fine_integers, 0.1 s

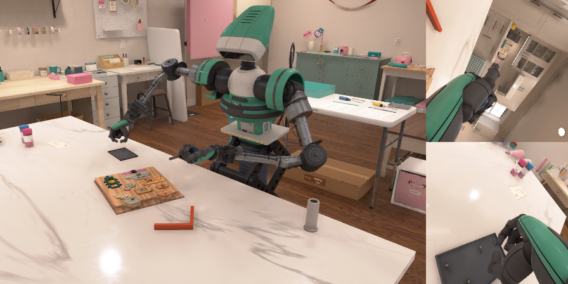R 405 -523 61, 1 -2 -100, 51 -86 2, 3, tips 17 34 106, 18 60 108, 7 44 74, -9 40 66, -21 39 60. L 554 111 271, 54 -39 74, -83 -14 53, 0, tips 55 -100 78, 22 -43 78, 5 -43 79, -11 -35 73, -28 -45 75. Base. Camera 1409 1031 713, -70 -63 -34, -68 74 2
40481,-52276,6051,30096,8181,87,313,1739,3361,10615,1838,5983,10817,656,4365,7411,-950,3969,6563,-2113,3879,5978,55385,11065,27149,8031,1188,15147,0,5534,-9955,7799,2170,-4349,7840,474,-4293,7873,-1130,-3480,7271,-2843,-4458,7510,0,0,0

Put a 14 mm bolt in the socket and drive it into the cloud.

40497,-52325,4915,30712,4293,41,282,1743,3347,10618,1837,5976,10810,655,4328,7395,-952,3939,6500,-2093,3866,5963,55394,11057,27212,8034,1218,15133,0,5518,-9954,7804,2193,-4390,7625,477,-4361,7615,-1131,-3576,7048,-2846,-4458,7346,14,24,-1
